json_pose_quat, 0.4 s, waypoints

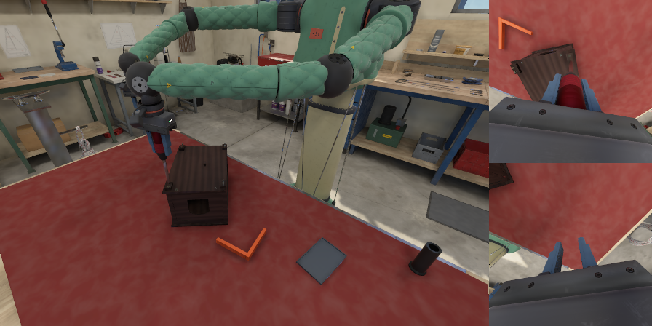R 801 -586 1041, 0 0 -100, 70 -71 0, 30. L 980 -122 1081, -1 -1 -100, 34 -94 1, 36. Base. Camera 1266 454 1434, -63 -53 -56, -65 76 1
{"right": {"position": [0.801, -0.586, 1.041], "rotation": [0.001, -0.925, -0.381, 0.000], "gripper": 0.030}, "left": {"position": [0.980, -0.122, 1.081], "rotation": [0.004, 0.985, 0.173, -0.007], "gripper": 0.036}, "base": [0.000, 0.000, 0.000]}

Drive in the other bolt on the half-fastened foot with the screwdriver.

{"right": {"position": [0.800, -0.586, 1.042], "rotation": [0.004, -0.924, -0.382, 0.000]}, "left": {"position": [0.979, -0.124, 1.083], "rotation": [0.001, 0.985, 0.173, -0.007], "gripper": 0.000}}
